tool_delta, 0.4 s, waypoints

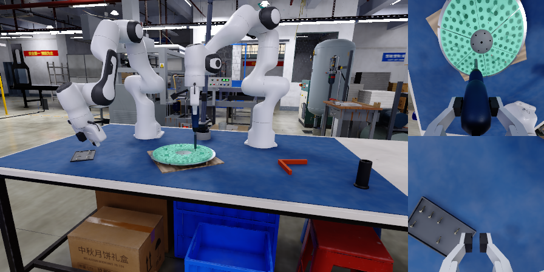R -500 303 1040, 22 93 30, 81 0 -59, 10. L -39 149 1049, 1 100 0, -3 0 100, 36. Camera 380, 0 24 97, 100 -1 0

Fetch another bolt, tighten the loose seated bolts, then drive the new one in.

R485470509505473481500 L500500499500500500490
